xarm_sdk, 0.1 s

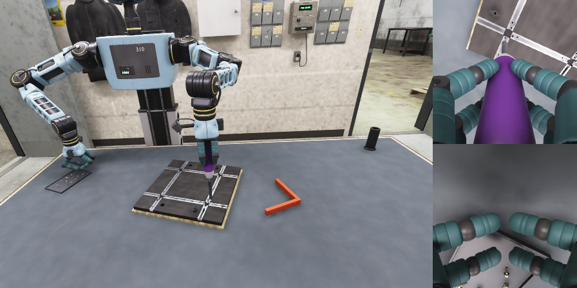R 316 -265 6, -5 -1 -100, -19 98 0, 6, tips 19 -11 109, 19 11 109, -19 11 109, -19 -11 109. L 584 331 199, -1 0 -100, -99 -15 1, 10, tips 19 13 129, 19 -13 129, -19 -11 129, -19 11 129. Base. Camera 1162 385 548, -89 -4 -46, -2 100 -5
right.set_servo_cartesian([316.4, -265.4, 6.3, -179.9, -3.2, -168.9])
right.set_gripper_position(44)
right.move_thumb(18.6, -10.7, 108.7)
right.move_index(18.6, 11.2, 109.2)
right.move_middle(-18.6, 11.2, 109.0)
right.move_ring(-18.6, -11.3, 109.0)
left.set_servo_cartesian([584.1, 330.9, 198.7, 179.6, -0.1, -81.6])
left.set_gripper_position(76)
left.move_thumb(18.6, 13.0, 128.8)
left.move_index(18.6, -13.3, 128.6)
left.move_middle(-18.6, -10.7, 129.1)
left.move_ring(-18.6, 10.5, 128.5)
base.move(0.0, 0.0, 0.0)

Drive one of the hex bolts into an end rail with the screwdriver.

right.set_servo_cartesian([316.6, -266.1, 6.4, -179.9, -3.1, -168.9])
right.set_gripper_position(45)
right.move_thumb(18.6, -10.3, 108.5)
right.move_index(18.6, 11.5, 109.3)
right.move_middle(-18.6, 11.3, 108.9)
right.move_ring(-18.6, -11.4, 108.9)
left.set_servo_cartesian([584.2, 331.9, 191.9, 179.8, 0.1, -81.7])
left.set_gripper_position(0)
left.move_thumb(17.6, 2.3, 124.1)
left.move_index(24.6, 5.7, 119.5)
left.move_middle(-12.6, 2.8, 122.5)
left.move_ring(-12.6, -1.5, 122.5)
base.move(0.0, -0.1, 0.0)
